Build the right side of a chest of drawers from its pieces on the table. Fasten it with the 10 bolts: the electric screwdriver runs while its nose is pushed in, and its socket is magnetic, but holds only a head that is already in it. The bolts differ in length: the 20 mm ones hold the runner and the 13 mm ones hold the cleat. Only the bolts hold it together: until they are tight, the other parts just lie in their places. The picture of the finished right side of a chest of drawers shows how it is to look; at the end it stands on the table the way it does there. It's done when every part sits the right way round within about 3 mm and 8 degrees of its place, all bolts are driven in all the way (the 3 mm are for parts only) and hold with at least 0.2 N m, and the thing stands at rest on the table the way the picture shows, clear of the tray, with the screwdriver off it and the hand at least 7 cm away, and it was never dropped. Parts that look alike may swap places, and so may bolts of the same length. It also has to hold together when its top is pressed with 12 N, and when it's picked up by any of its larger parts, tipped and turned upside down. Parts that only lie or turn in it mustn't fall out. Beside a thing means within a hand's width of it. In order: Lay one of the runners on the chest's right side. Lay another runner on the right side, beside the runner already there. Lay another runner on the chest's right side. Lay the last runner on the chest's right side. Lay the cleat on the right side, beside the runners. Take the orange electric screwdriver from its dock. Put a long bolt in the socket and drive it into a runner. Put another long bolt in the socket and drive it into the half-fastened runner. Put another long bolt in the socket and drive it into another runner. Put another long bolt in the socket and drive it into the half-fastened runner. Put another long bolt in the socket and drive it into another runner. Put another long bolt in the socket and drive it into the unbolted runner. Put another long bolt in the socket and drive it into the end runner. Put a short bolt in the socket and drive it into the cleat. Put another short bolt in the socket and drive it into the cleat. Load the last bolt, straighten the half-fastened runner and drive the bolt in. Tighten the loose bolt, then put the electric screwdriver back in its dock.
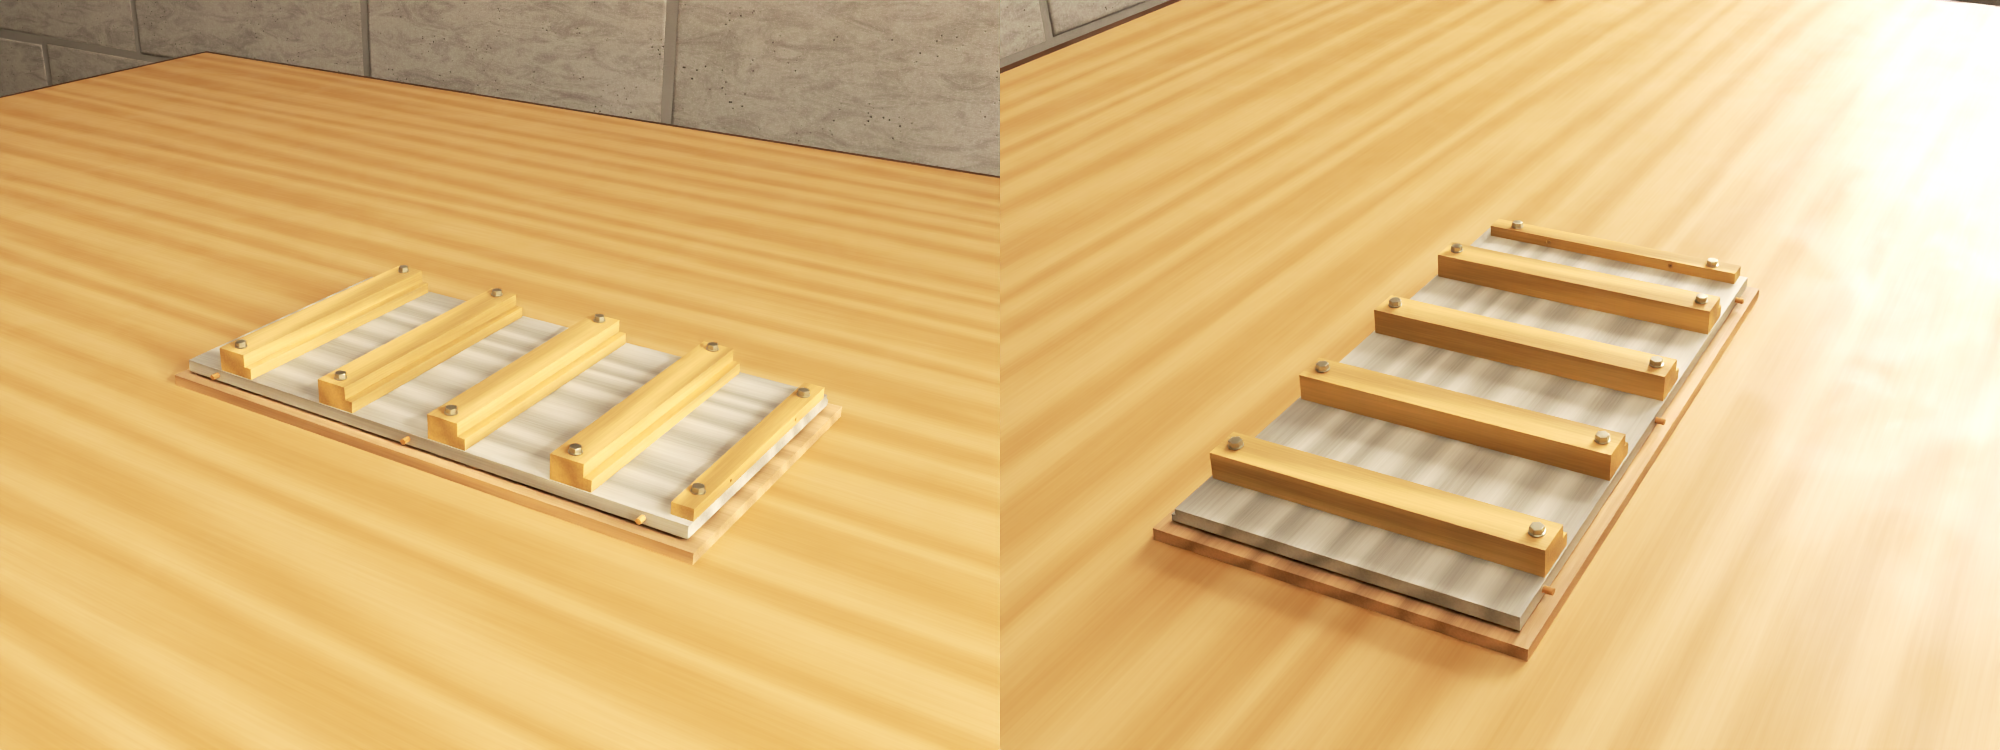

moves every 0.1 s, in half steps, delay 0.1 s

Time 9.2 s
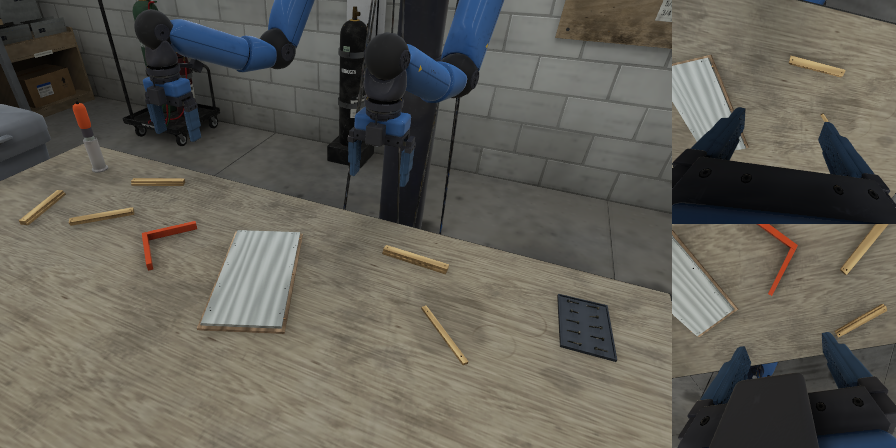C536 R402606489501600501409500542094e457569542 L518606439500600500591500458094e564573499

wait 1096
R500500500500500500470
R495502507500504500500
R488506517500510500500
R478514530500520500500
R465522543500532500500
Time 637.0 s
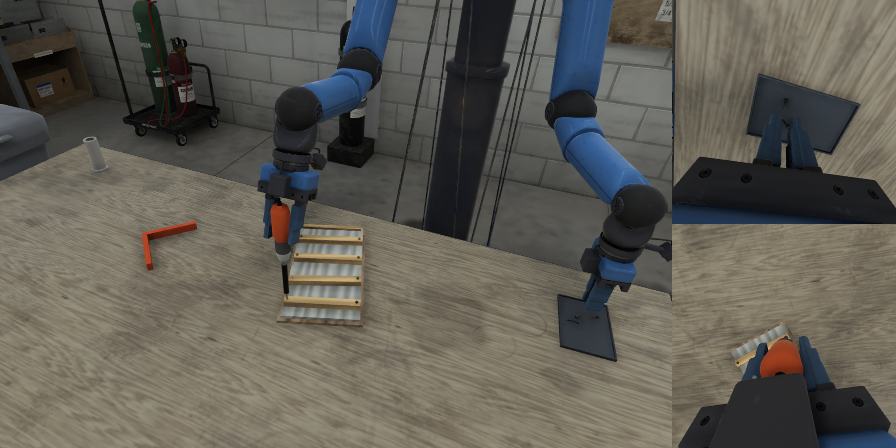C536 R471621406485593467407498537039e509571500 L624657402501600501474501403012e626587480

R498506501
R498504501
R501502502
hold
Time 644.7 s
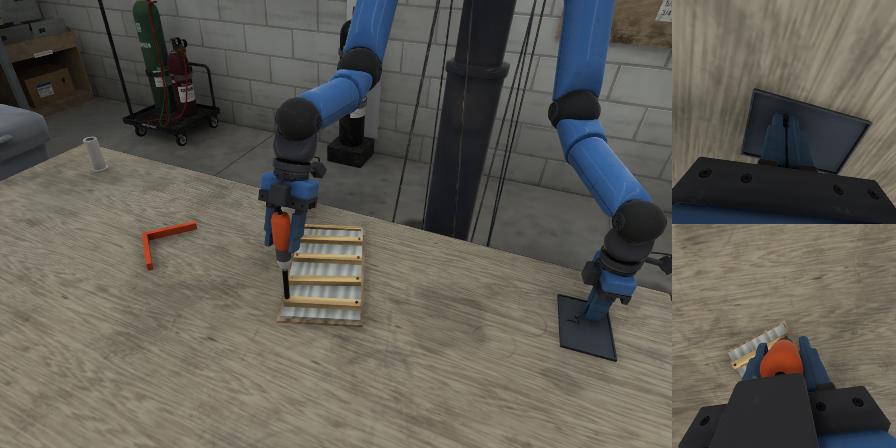C536 R471625406485593467407498537039e509571500 L627665402500600500474500403006e627586478

R498510501 L499502498
L499502498500500500500
hold
hold
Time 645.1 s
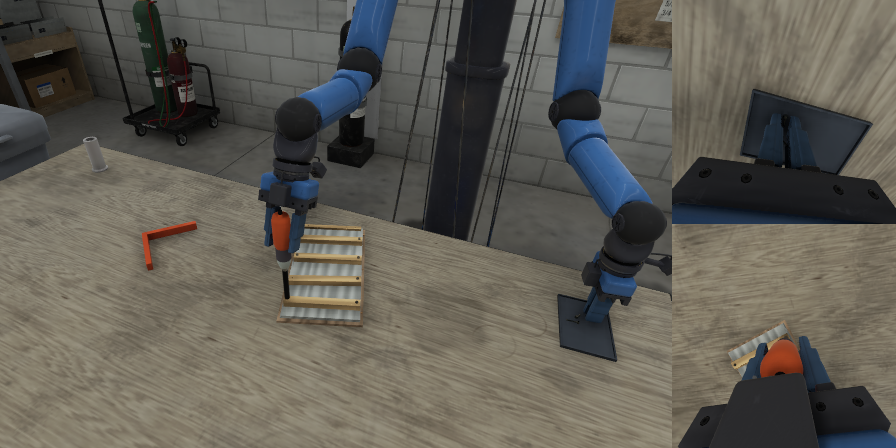C536 R471625406485593467407498537039e509571500 L627665401501600501474501403010e627586478

R498510501
R498512501
hold
L497498500
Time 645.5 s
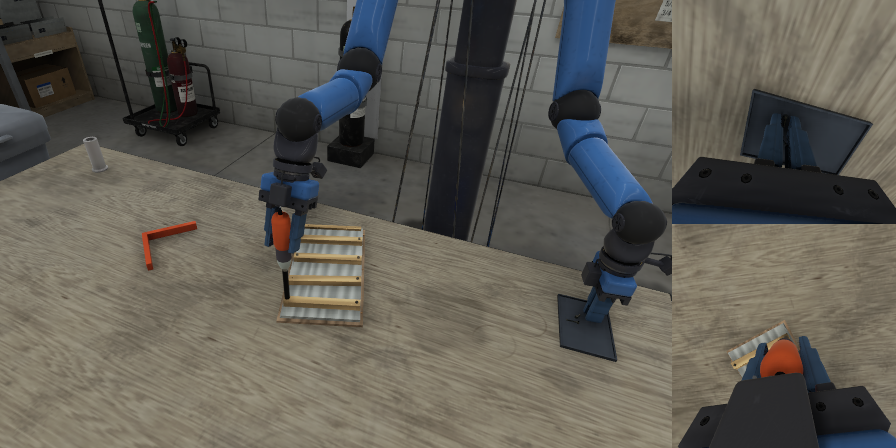C536 R471626406485593467407498537039e509571500 L627665401500600501474501403010e627586478

L496498501
L494500502
L491500502
L494502499
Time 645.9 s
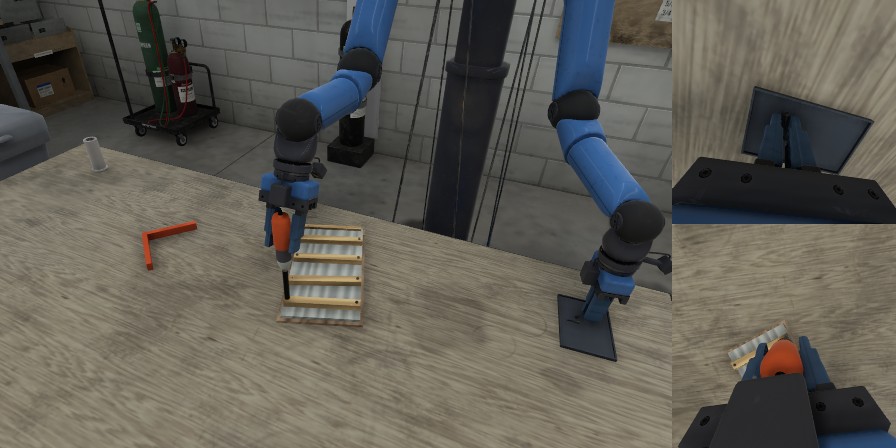C536 R471626406485593467407498537039e509571500 L626665402501600501474501403010e627586479

R498512501 L496504498
L499504498
L499504498
hold
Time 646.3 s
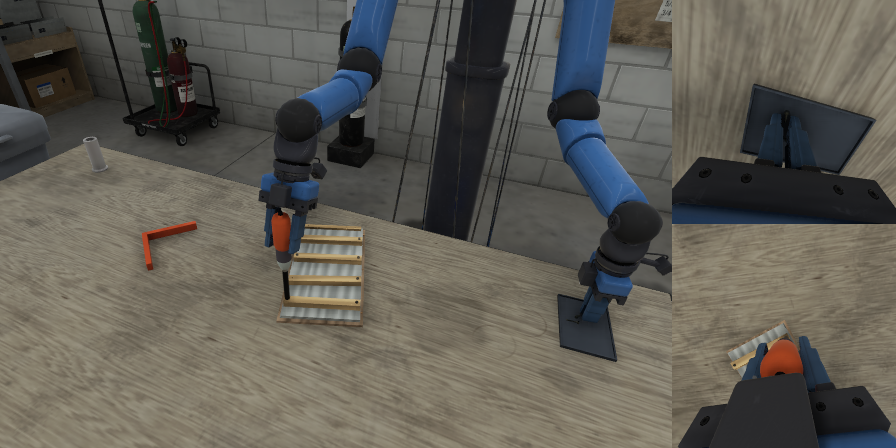C536 R471626406485593467407498537039e509571500 L626665402500600501474501403010e627586478

hold
L499502498500500500490
hold
hold
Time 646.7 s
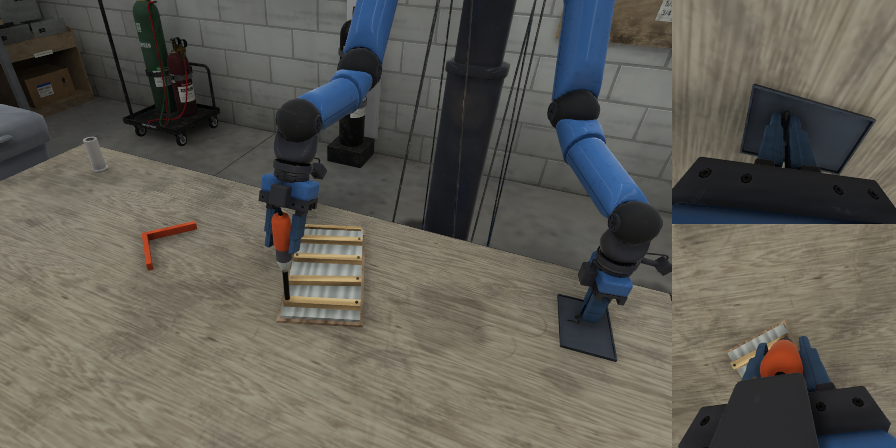C536 R471626406485593467407498537039e509571500 L626665402500600501474501403010e627586478

hold
hold
R498510501
hold
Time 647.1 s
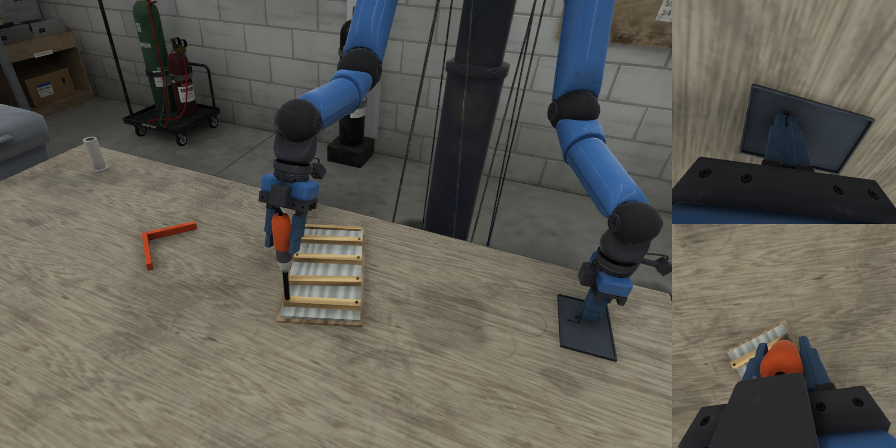C536 R471626406485593467407498536039e509571500 L625665402500600500474500403001e627586478

R498512501
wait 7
R498508501
R497504500
R497502500
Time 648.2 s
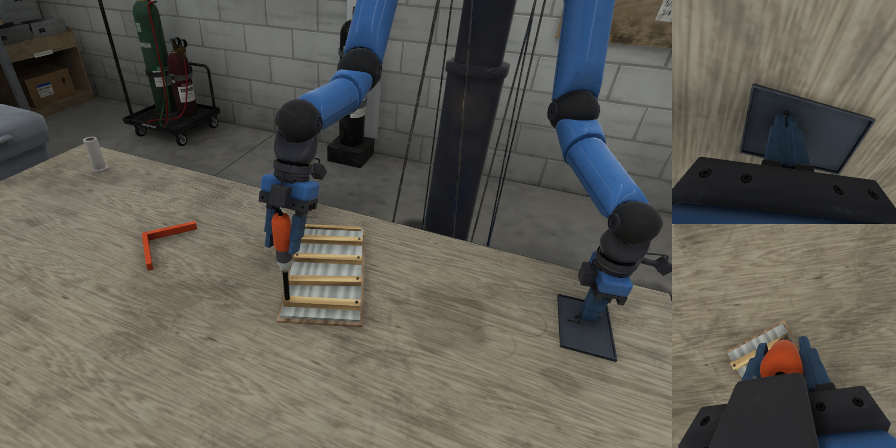C536 R471626406485593467407498537039e509571500 L626665402500600500474500403001e627586478

R498500501
hold
hold
hold
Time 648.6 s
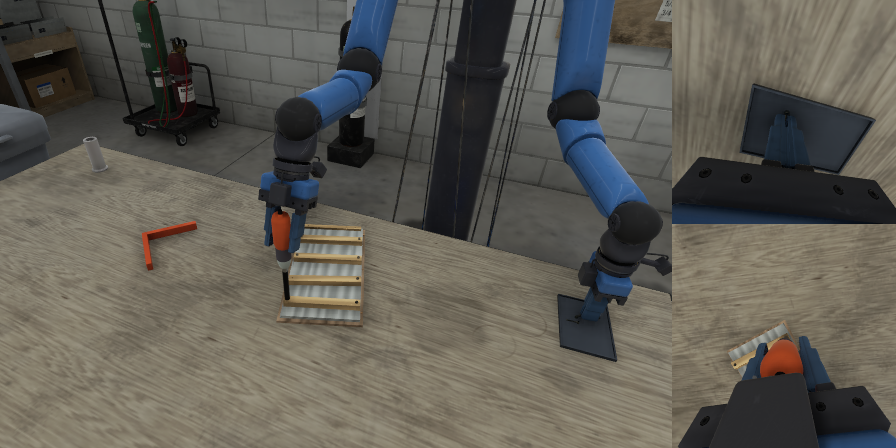C536 R471625406485593467407498537039e509571500 L626665402500600501474501403001e627586478

hold
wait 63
R498502501 L500496500
R496502501500500500500 L500488500500498500500
R491500505498500494500 L497478500500494500500
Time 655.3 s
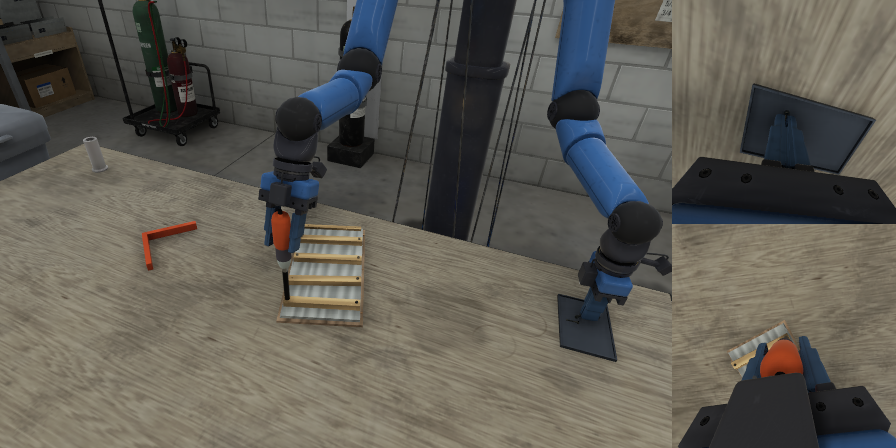C536 R471625406485593467407498537039e509571500 L626665402500600501474501403001e627586479

R485500507495500491500 L493472501501490502500
R479500512490500485500 L482470506505476506500
R473500514490500480500 L470474511509460511500
R470504513489500476500 L460484514511446511500
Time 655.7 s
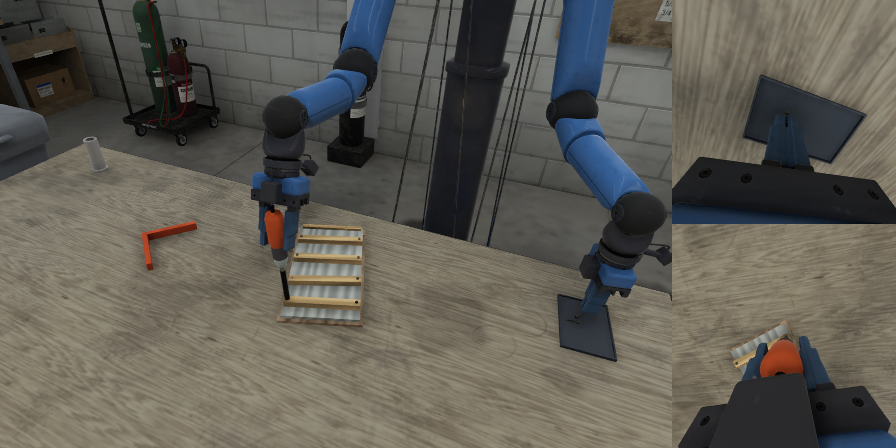C536 R468625408493593463407508537039e506572502 L624660402498600502485502401001e627587480

R468506515490500475500 L453490514514436515500
R470508516489500476500 L448492515517432515500
R471508515489500476500 L447492516521432514500
R474506513491500479500 L447492516523430513500
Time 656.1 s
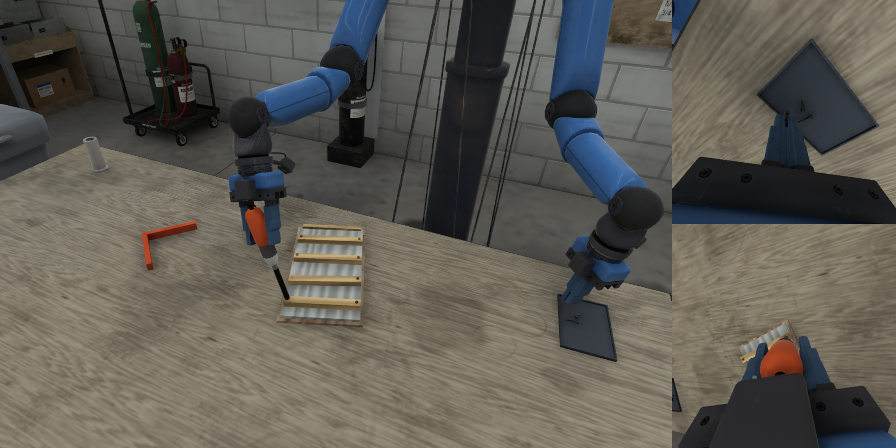C536 R461627411512588454411530534039e498571505 L613657406486599509530513406001e626587479

R480500510493500485500 L448490518524430511500
R486492508495500491500 L450490517529432511500
R493482508498500494500 L450490517531434511500
R511474507 L450492517532434508500
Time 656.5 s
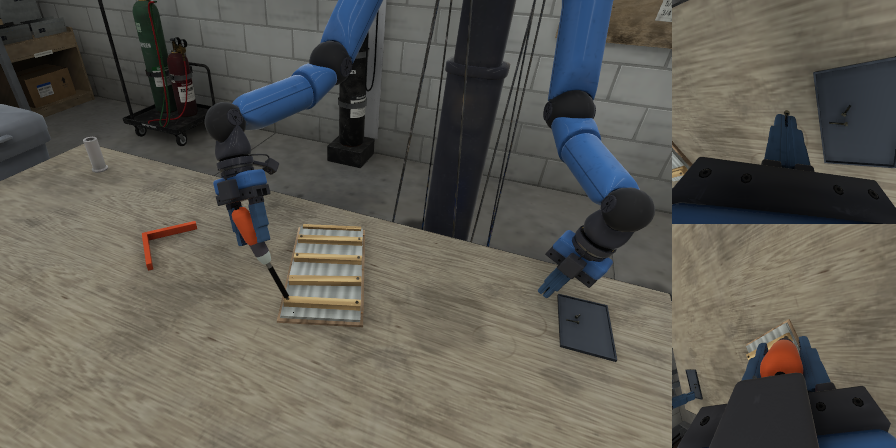C536 R457628413523583449416544532039e492568506 L601655409471595515572532438001e625586479

R526470507499502498500 L448492515533436507500
R549472510 L448492515538436506500
R570476514 L450492517541438506500
R584476516500500497500 L451490518542440505500
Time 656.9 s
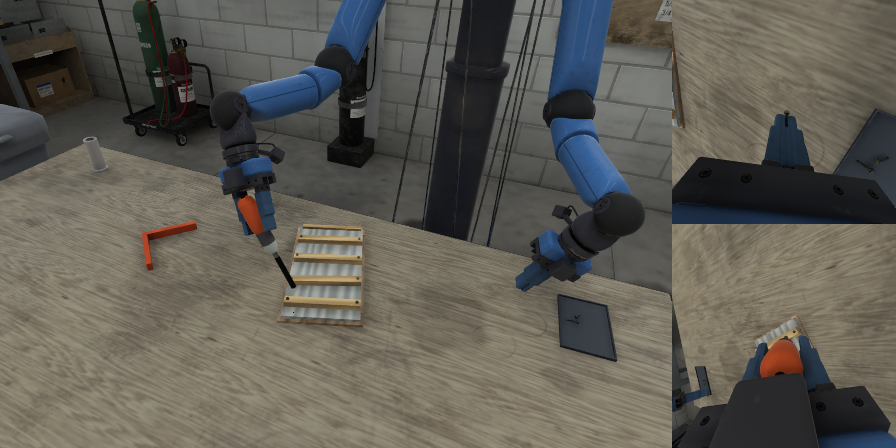C536 R462622415524582448417545533039e497573509 L590653412457588522589545490001e624586478

R592476517500502497500 L451490518544440501500
R594478520 L450490517546442500500
R596480522500500497500 L450490517548444500500
R597480520500500497500 L452490517551446501500
